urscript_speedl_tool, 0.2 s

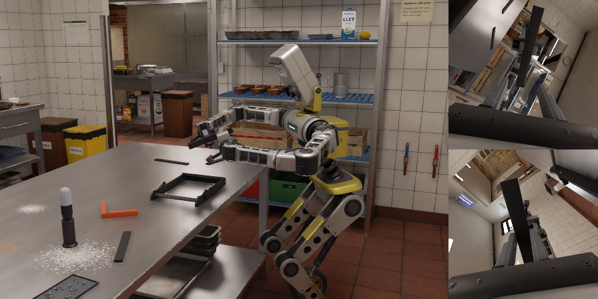R -76 442 1979, 13 0 -99, 34 94 5, 25. L -5 423 1867, -12 0 99, -34 -94 -5, 56. Base. Camera 653, 0 24 97, 100 1 0

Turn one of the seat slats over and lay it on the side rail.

speedl(in_tool([0.000, 0.000, 0.008, -0.01, -0.02, 0.00]), a=5) # right
rq_move(208) # right
speedl(in_tool([-0.001, -0.001, -0.008, 0.00, 0.02, 0.00]), a=5) # left
rq_move(126) # left
set_base([0.000, 0.000, -0.35])
